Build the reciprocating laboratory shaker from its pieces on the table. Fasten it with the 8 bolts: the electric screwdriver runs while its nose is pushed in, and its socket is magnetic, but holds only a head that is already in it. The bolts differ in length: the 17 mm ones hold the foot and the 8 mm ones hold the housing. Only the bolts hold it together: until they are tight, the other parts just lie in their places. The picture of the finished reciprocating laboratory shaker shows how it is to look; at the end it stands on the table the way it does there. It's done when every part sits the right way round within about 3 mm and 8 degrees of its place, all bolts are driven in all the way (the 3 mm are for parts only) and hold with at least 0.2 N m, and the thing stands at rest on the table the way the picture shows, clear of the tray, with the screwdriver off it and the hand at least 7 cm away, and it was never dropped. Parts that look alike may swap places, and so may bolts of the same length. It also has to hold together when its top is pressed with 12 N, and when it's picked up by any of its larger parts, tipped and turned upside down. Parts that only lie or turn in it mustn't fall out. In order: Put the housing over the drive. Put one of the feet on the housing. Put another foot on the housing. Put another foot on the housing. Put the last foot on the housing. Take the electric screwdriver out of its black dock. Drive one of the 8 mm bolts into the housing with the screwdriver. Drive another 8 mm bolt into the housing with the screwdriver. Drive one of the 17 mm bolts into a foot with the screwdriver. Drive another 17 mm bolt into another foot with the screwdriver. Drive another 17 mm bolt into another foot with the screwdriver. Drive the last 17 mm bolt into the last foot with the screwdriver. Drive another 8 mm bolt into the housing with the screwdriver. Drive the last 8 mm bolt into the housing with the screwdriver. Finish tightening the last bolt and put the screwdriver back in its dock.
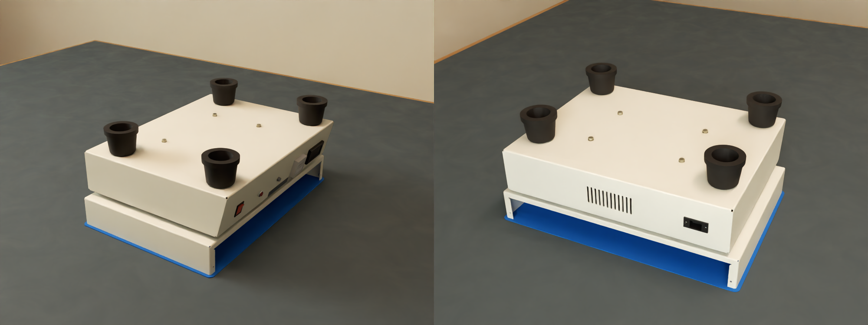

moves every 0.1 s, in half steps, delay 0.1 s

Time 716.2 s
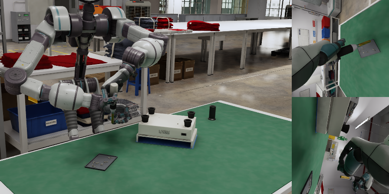C515 R474649666511522403597475506000t524550633i528565635m509554585e331609713 L474615618523575437597483515000t584382598i531445603m507446592e520561759

R472500440
R474500440
R476500445
R482498454e490484492
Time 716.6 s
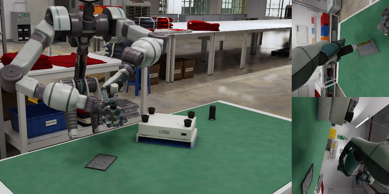C515 R468649652511522403597475506000t524550633i528565635m509554585e328606711 L474615618524575439597483518000t584382598i531445603m507446592e520560759

R488498466
R491500478
hold
R497500497
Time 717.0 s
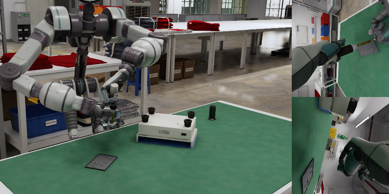C515 R467649647511522403597475506000t524550633i528565635m509554585e327604710 L474615618524575439597483518000t584382598i531445603m507446592e520561759

hold
hold
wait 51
L494510504501498496500
L489522507502498494500
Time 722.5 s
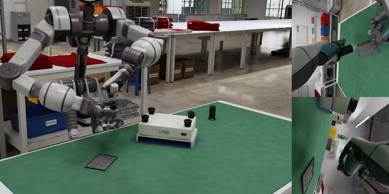C515 R466649647511522403597475506000t524550633i528565635m509554585e327604710 L474616618525575439597482518000t584382598i531445603m507446592e520560759

L489522507
L496512505503500499500
L501506503e500496500
L501506503
